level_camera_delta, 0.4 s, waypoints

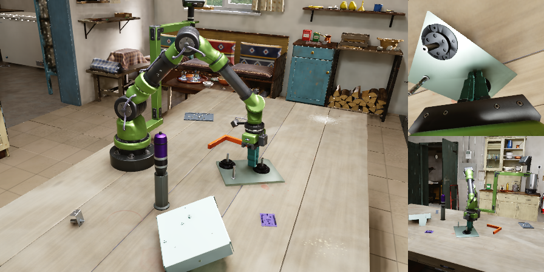R 200 573 1056, 6 100 -4, 57 0 82, 6. Camera 1361, 2 41 91, 100 -4 0

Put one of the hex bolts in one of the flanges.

R499501501498500497494
